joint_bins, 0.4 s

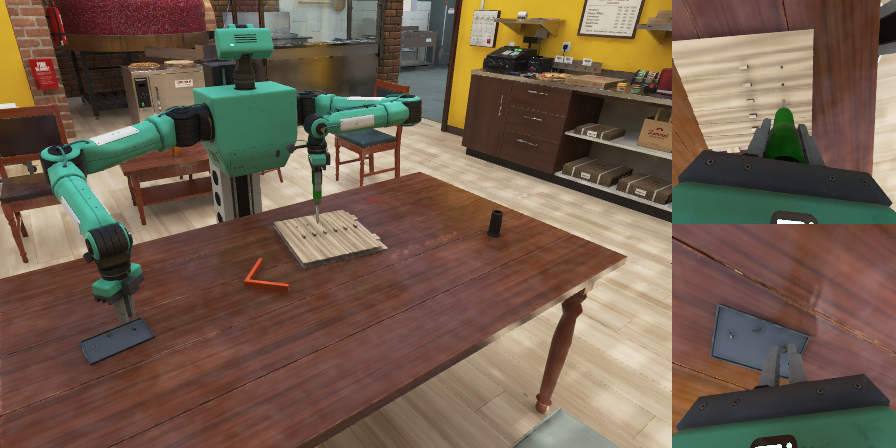R joints 80 72 -92 79 -91 77 -28, 578 -593 46, 0 0 -100, -59 81 0, 12. L joints 96 36 -92 135 94 -88 -16, 369 101 170, 0 0 -100, -91 42 0, 37. Torso joints 563. Base. Camera 1598 -678 747, -73 51 -45, 57 82 1

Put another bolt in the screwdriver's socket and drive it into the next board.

122 124 127 123 128 121 126 24 125 127 126 128 124 129 128 0 128 128 128 128
